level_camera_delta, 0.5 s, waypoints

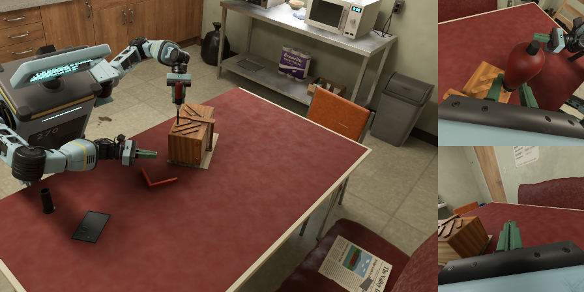R -185 967 1231, 99 10 7, 7 0 -100, 2. L -111 864 1512, 5 70 -72, -100 -1 -8, 33. Base. Camera 1174, 5 59 81, 100 -8 0

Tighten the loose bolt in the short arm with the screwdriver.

R499500500500500500498 L546482530499500499490 B499500500
